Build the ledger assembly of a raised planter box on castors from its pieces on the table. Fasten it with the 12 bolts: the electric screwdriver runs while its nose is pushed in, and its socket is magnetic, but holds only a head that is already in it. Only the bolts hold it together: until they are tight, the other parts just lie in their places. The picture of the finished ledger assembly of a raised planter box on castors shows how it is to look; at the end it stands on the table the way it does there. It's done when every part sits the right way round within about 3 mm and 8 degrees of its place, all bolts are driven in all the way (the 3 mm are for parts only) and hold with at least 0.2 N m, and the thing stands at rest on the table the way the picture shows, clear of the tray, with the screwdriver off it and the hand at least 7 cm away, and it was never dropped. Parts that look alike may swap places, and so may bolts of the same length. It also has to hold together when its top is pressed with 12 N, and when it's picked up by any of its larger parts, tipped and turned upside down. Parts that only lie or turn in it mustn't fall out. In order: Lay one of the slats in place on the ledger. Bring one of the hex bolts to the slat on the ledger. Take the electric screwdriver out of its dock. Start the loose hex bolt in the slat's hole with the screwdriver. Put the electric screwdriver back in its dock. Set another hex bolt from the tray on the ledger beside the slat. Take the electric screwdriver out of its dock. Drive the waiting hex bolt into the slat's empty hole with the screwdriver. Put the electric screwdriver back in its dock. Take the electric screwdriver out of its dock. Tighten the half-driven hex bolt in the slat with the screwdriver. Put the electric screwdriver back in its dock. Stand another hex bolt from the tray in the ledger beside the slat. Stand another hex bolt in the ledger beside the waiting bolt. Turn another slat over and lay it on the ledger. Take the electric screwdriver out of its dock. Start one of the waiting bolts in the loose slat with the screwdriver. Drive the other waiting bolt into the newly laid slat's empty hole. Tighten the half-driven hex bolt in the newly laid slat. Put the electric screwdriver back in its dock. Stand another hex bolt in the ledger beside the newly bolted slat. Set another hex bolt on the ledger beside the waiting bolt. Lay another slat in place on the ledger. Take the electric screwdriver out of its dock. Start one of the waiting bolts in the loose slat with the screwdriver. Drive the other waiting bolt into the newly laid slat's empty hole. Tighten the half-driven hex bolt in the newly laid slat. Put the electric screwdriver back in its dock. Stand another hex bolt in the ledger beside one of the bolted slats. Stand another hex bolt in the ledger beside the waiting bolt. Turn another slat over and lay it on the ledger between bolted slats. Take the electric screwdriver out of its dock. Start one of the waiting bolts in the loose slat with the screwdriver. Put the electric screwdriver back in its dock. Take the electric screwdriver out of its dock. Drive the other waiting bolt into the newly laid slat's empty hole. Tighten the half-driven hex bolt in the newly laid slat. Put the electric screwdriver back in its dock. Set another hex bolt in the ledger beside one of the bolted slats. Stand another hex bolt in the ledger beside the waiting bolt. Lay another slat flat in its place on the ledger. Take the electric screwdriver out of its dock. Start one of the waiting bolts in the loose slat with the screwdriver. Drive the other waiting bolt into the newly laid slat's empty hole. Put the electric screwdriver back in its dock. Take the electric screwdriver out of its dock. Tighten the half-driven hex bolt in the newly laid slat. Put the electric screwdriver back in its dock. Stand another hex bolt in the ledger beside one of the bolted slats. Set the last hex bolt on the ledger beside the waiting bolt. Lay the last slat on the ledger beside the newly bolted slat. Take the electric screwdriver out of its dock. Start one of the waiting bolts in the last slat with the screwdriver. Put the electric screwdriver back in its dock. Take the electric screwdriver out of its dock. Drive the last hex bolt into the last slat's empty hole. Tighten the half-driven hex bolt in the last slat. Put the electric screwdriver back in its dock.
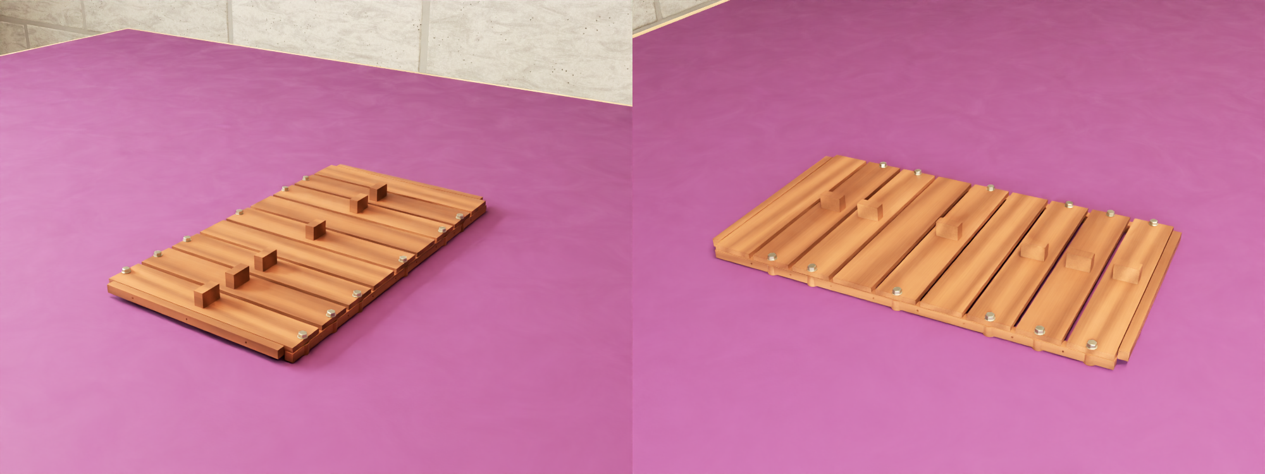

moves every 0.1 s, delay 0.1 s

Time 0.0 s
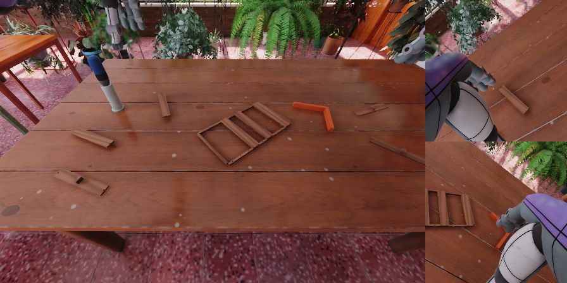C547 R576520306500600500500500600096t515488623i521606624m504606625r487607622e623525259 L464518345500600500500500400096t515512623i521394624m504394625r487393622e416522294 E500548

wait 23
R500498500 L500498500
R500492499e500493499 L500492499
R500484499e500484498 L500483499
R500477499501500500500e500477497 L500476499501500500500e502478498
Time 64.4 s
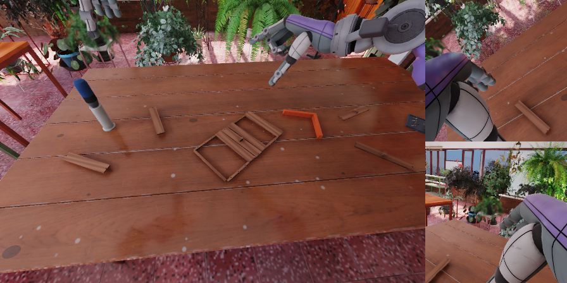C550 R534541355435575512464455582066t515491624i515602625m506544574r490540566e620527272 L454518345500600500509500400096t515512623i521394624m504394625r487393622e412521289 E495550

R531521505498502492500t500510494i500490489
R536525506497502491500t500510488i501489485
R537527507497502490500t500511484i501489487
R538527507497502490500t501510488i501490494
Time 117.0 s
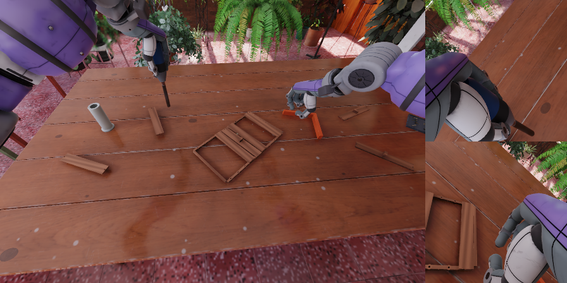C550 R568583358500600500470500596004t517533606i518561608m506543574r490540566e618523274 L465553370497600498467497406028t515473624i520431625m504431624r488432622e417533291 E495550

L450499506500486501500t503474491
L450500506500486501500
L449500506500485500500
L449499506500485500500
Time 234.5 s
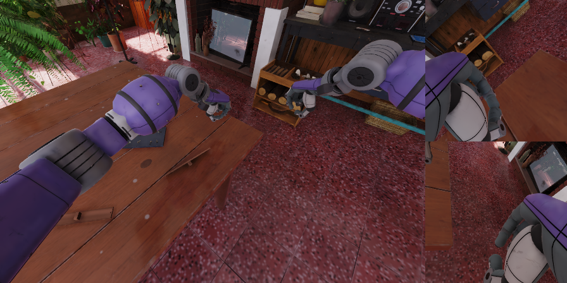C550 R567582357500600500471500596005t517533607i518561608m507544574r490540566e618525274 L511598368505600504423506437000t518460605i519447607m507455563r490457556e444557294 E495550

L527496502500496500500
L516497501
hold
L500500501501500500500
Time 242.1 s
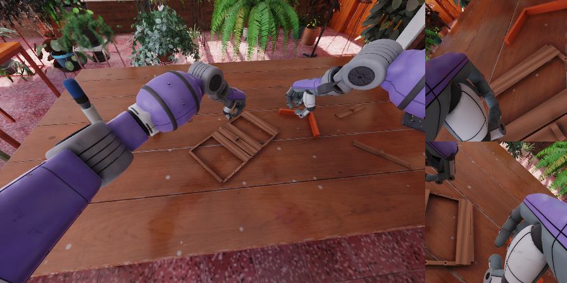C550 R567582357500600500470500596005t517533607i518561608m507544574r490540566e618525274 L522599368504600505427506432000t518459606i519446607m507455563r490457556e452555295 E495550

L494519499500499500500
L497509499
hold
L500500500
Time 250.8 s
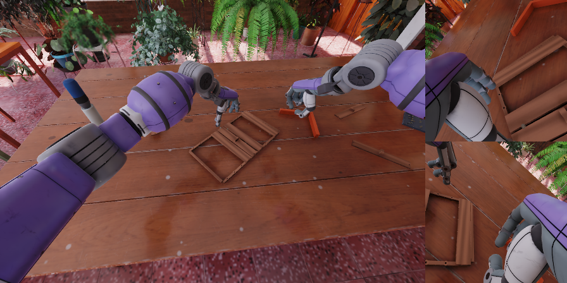C550 R567582357500600500470500596005t517533607i518561608m507544574r490540566e618525274 L516597370504600504428506431076t517502625i518400626m504421623r488435617e449555295 E495550

Lm500487499r500484498
Lt499503499r500491498
Lm500498500
L498497500t500500501i500496499m500501500r500498500
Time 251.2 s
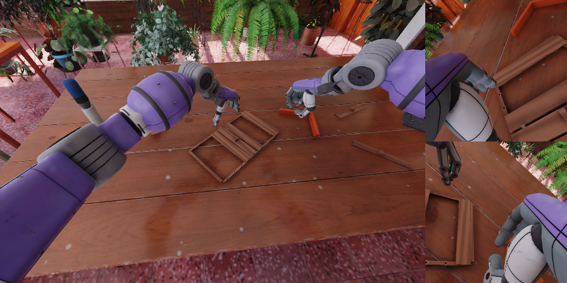C550 R567582357500600500470500596005t517533607i518561608m507544574r490540566e618525274 L516597370504600504428506431096t515512623i521399626m504394625r488395622e449555295 E495550

L494490500500499500500
L487484501500497500500t500493502i500502500m500505500r500505500
L474483501500493500500t500495501i500505500m500505500
L463486501500489500500t500493501i500507500m500509500r500508500
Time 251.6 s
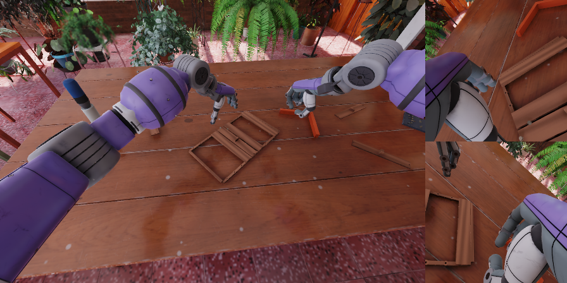C550 R567582357500600500470500596005t517533607i518561608m507544574r490540566e618525274 L512592370504600504430506428096t515509624i521398625m504397625r488397622e446554295 E495550

L456487500499487500500t500495500i500505500m500505500e466497494
L455486500499487500500t500491500i500508500m500508500r500508500
L456485500499488500500t500489500r500510500
L455486499499488500500t500488500i500509500m500509500r499512500
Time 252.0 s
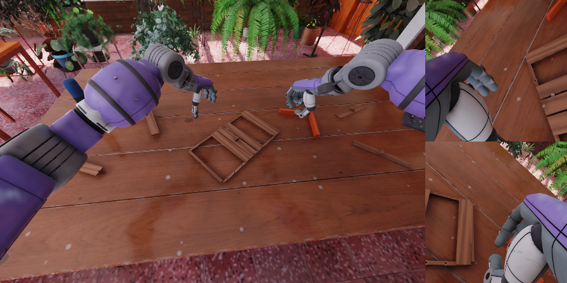C550 R567582357500600500470500596005t517533607i518561608m507544574r490540566e618525274 L493586370504600505445506417078t515500625i521407625m504406625r488406622e433553292 E495550

L453486500499487501500t500495500m500505500r499505500
L453486501499487501500t500496500i500506500m500505500r500504500
L452485501499488500500m500505500
L454486501499488500500t500494500i500504500m500502500e477489490
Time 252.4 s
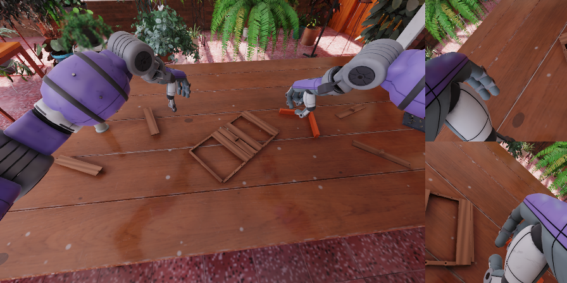C550 R567582357500600500470500596005t517533607i518561608m507544574r490540566e618525274 L473580370503600504462505408062t515491624i521415625m504413625r487414622e421552288 E495550

L453486501499487501500t500484499i500509500m500505500r500501500
L455486501499488501500t501477497i500513499m500506499
L455488501499488500500t500505500i500498500m500501500
L455487502499487500500
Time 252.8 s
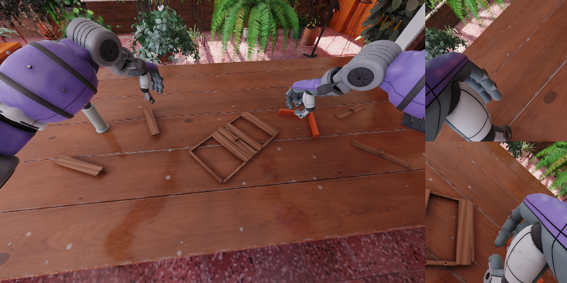C550 R567582357500600500470500596005t517533607i518561608m507544574r490540566e618526274 L453574370502600503479504402036t516474623i521426625m504419625r488416622e412548284 E495550

L454486501499487501500t499515501
L454485501499488501500i500497500
L453486502499488500500
L454487502500487500500
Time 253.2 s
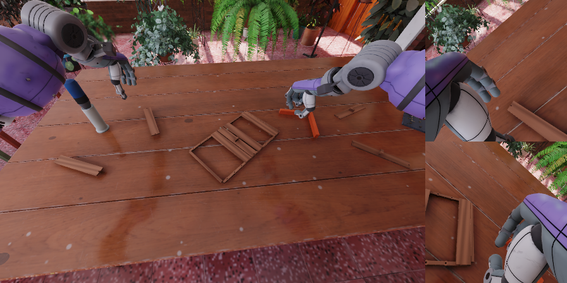C550 R567582357500600500470500596005t517533607i518561608m507544574r490540566e618526274 L436569371501600502495502400057t515489624i521417625m504417625r488416622e406545280 E495550

L455486501500487501500
L455483500499488501500e490485496
L454483501499488500500
L454484501499487500500
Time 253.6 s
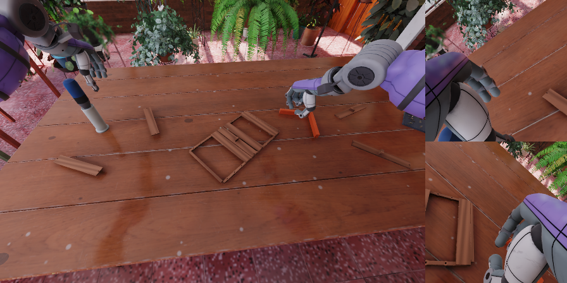C550 R567582357500600500471500596005t517533607i518561608m507544574r490540566e618525274 L416563371500600502514501401058t515489624i521417625m504417625r488416622e402539278 E495550

L457486502500488501500
L462488502500490501500
L470491501500492501500
L480494501500494501500
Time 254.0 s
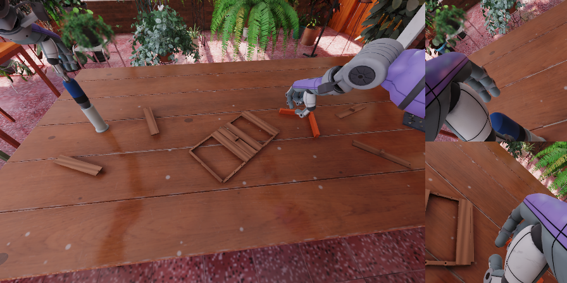C550 R567582357500600500471500596005t517533607i518561608m507544574r490540566e618525274 L398556372500600501531501405058t515489624i521417625m504417625r488416622e400534278 E495550

L491498500
L498499500
L500500500500500500500
hold
hold
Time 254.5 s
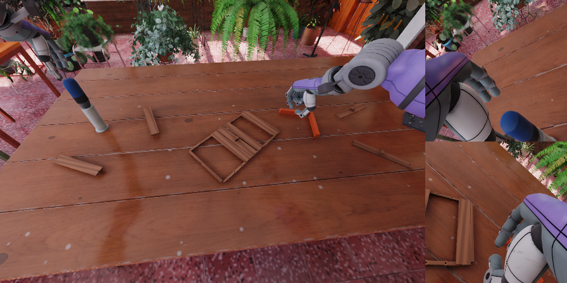C550 R567582357500600500470500596005t517533607i518561608m507544574r490540566e618525274 L392555372500600501536501407058t515489624i521417625m504417625r488416622e401532278 E495550

hold
Lm500501500r500501500
L500508500499500499500
L500519499498500498500t500499500i500501500
L500527500497500498500m500501500r500501500
L500529500
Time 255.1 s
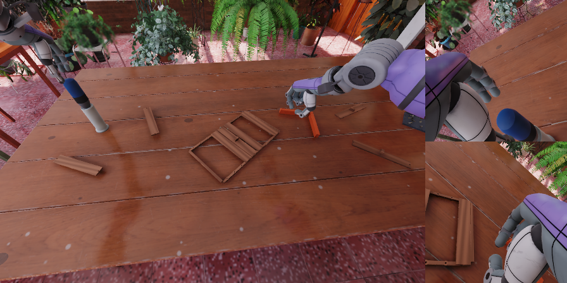C550 R567582357500600500470500596005t517533607i518561608m507544574r490540566e618525274 L393558372501600499536499407057t515489624i521417625m504417625r488417622e401534278 E495550

L500530500499500499500t500496500i500502500m500501500r500502500
L500528500t500492500i500505500m500502500r500502500
L500526499t501487499i500507500m500504500e498508495
L500521499t500501500i500500501m500501500
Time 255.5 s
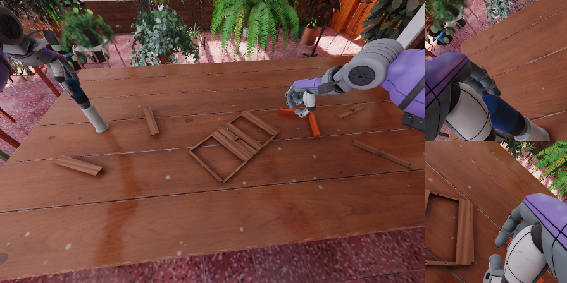C550 R567582357500600500470500596005t517533607i518561608m507544574r490540566e618525274 L393571371503600497536496407051t515485624i521420625m504418625r488418622e401539277 E495550

L499515499i500498500
Li500497500
hold
hold
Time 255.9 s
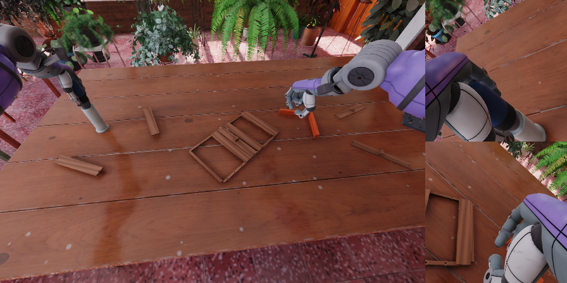C550 R567582357500600500470500596005t517533607i518561608m507544574r490540566e618525274 L393578371503600497536496407049t515485624i521421626m504420625r488419622e401542276 E495550

Lt500501500
L500501500
L500503500
L501505499
L501506499
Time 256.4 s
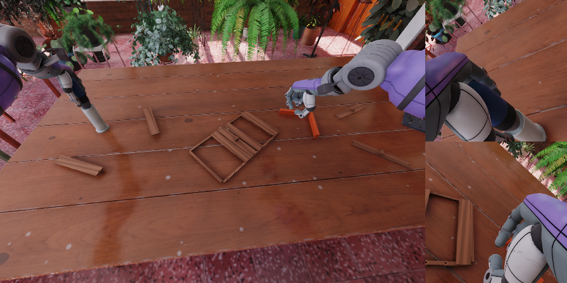C550 R567582357500600500470500596005t517533607i518561608m507544574r490540566e618525274 L393578371503600497536496407052t515487624i521420625m504420625r488419622e400542276 E495550

L501505500
L500505500
L500505500
L500505500
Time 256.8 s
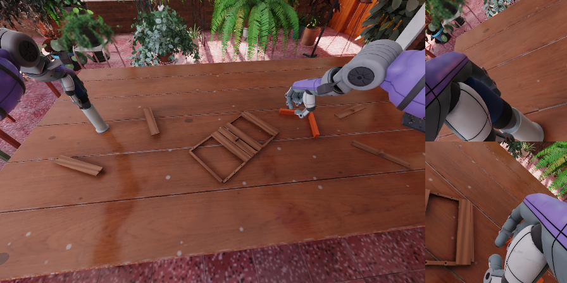C550 R567582357500600500470500596005t517533607i518561608m507544574r490540566e618525274 L393580371503600497536496407052t515487624i521420625m504420625r488419622e400543276 E495550

L500505500
L500506500
L500500500
hold
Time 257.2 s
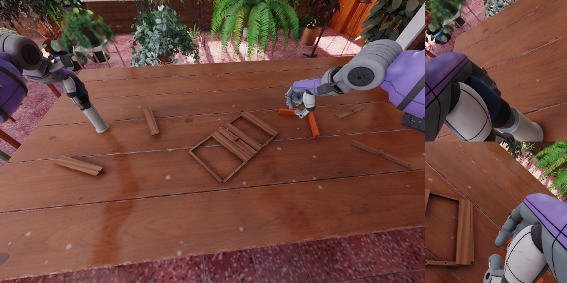C550 R567582357500600500470500596005t517533607i518561608m507544574r490540566e618525274 L393581371503600498536497407052t515487624i521420625m504420625r488419622e400544276 E495550

hold
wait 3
Lt500498500i500502500m500502500r500502500
Lt500497500m500501500r500505500
Lt501488499i500506500m500503500r500506500
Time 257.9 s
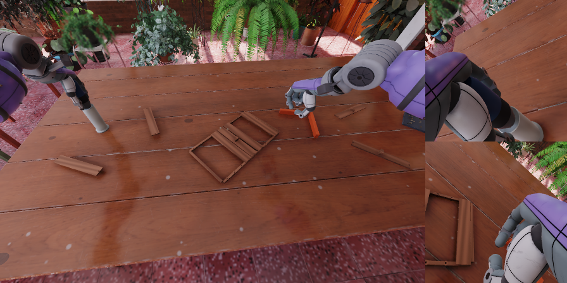C550 R567582357500600500470500596005t517533607i518561608m507544574r490540566e618525274 L393581371503600497536496407050t515486624i521421626m504420625r488420622e401543276 E495550

L500500501t501479496i500511498m500506499r500505500
Lt502470492i500518496m500510498r500505500
Lt502472491i500517496m500510498r500505500
L499500501500500500500t503472491i499515497m500509498r500505500
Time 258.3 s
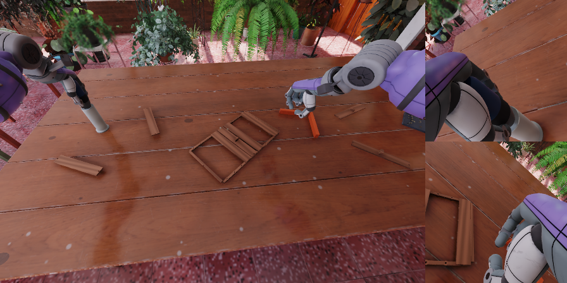C550 R567582357500600500470500596005t517533607i518561608m507544574r490540566e618525274 L393581371503600497536496407031t515475623i521430624m504428624r488427622e401543276 E495550

Lt503471490i499516496m500506499r500505500
hold
hold
hold
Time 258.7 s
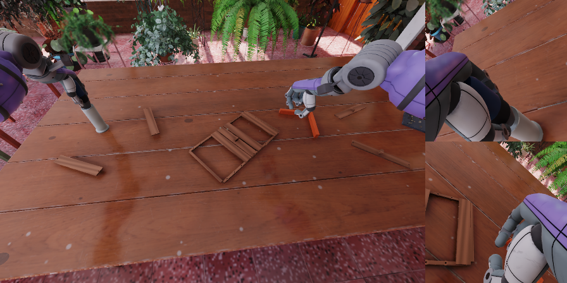C550 R567582357500600500470500596005t517533607i518561608m507544574r490540566e618525274 L393581371503600496536496407029t515475624i521431625m504431624r488432622e401543276 E495550

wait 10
L499497501
L499491501
L499486501
L500484501
L500487501i499517495m501506498
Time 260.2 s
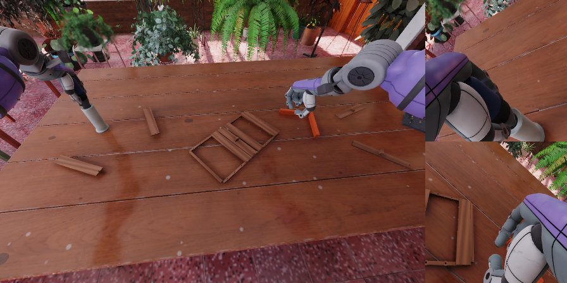C550 R567582357500600500470500596005t517533607i518561608m507544574r490540566e618525274 L393579371503600496536496407028t515474624i521430625m504431624r488433622e401542276 E495550

L500492501
hold
hold
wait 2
L500493500t504471489
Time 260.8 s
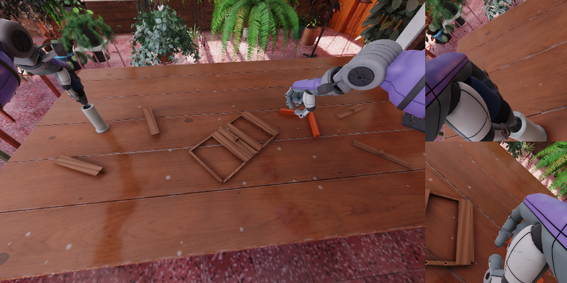C550 R567582357500600500470500596005t517533607i518561608m507544574r490540566e618525274 L393576371503600497536496407028t515474624i521430625m504431624r488433622e401541277 E495550

L499483500
L499472500
L499466500
L499462500
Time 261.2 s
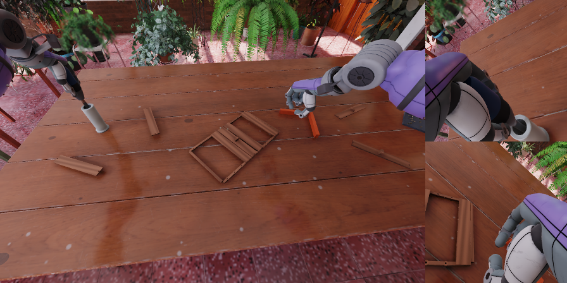C550 R567582357500600500470500596005t517533607i518561608m507544574r490540566e618525274 L392570371503600497536496407028t515474623i521430625m504431624r488433622e401538278 E495550

L499463500
L500467500t504472490m500506498
L500473500
L499481501
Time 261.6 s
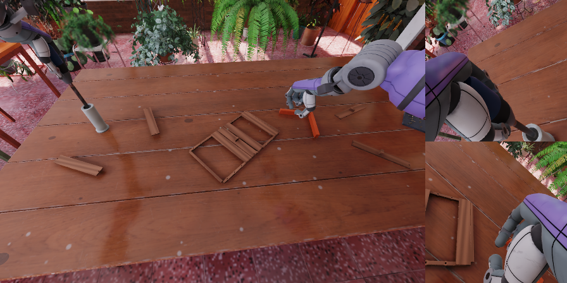C550 R567582357500600500471500596005t517533607i518561608m507544574r490540566e618525274 L392555372503600497536496407028t515474624i521430625m504431624r488433622e402531280 E495550

hold
L500497500
hold
hold
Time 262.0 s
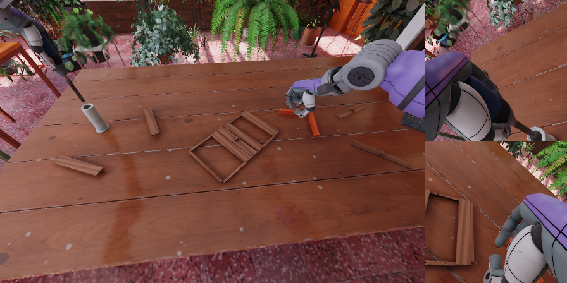C550 R567582357500600500470500596005t517533607i518561608m507544574r490540566e618525274 L392550372503600497536496407028t515474624i521430625m504431624r488433622e403528281 E495550

hold
L502499500500501500500
L509497500501503500500
L518496499501505500500
L532500498500509501500e498505497
L543506498500513500500
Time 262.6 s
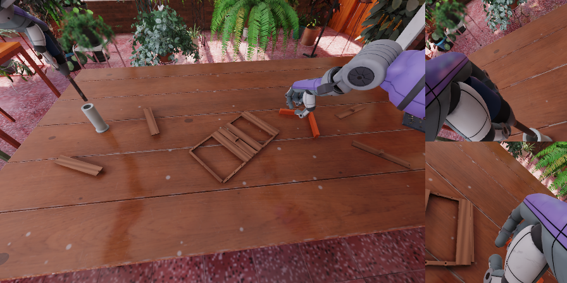C550 R567582357500600500470500596005t517533607i518561608m507544574r490540566e618525274 L394549372503600497533497406028t515474624i521430625m504431624r488433622e403529281 E495550

L548510498500515500500
L549510498500515500500
L550509499501515500500
L550509499501515500500
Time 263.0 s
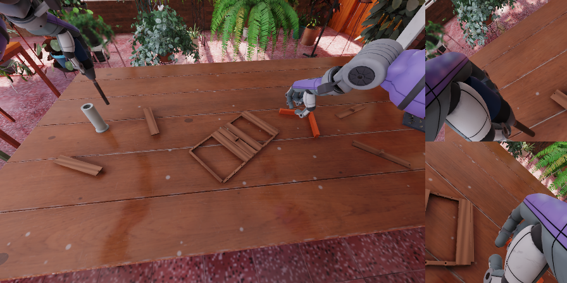C550 R567582357500600500470500596005t517533607i518561608m507544574r490540566e618525274 L415553371501600497512497401028t516474624i521430625m504431624r488433622e404534281 E495550

L548509498500515500500
L550508498500515500500e511506507
L549508499500515500500
L550508499501515499500
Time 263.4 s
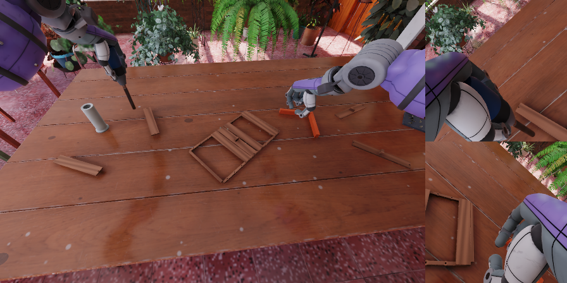C550 R567582357500600500470500596005t517533607i518561608m507544574r490540566e618525274 L436557370500600498490498401028t516474624i521430625m504431624r488433622e408538284 E495550

L550509499500515499500
L549509500500515500500
L549509500501515500500
L549510500501514500500
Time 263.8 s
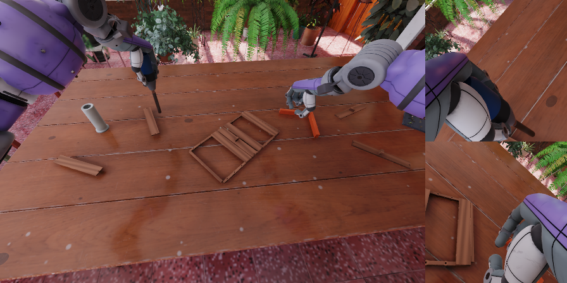C550 R567582357500600500471500596005t517533607i518561608m507544574r490540566e618525274 L458561370499600498468498405028t516474624i521430625m504431624r488433622e416541289 E495550

L550511499501514500500e523503511
L552511498501515500500
L551510497501515500500
L549510497500515500500
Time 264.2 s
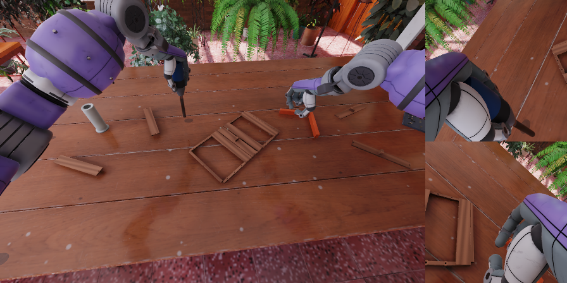C550 R567582357500600500470500596005t517533607i518561608m507544574r490540566e618525274 L480567370499600500448499415028t516474624i521430625m504431624r488433622e426543293 E495550

L551510498500515500500
L550508499501515500500
L550508498501515500500
L545508498501513500500
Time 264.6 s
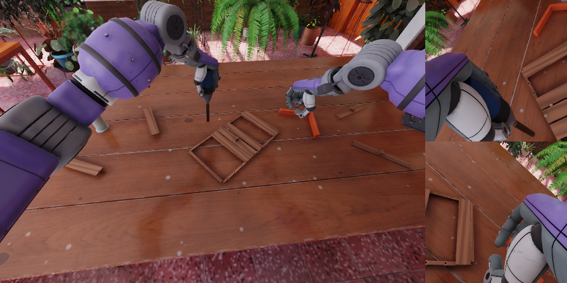C550 R567582357500600500471500596005t517533607i518561608m507544574r490540566e618525274 L498571370498600500432499426028t516474624i521430625m504431624r488433622e440544298 E495550

L537506498501510500500
L525503499501507500500
L512501499
hold
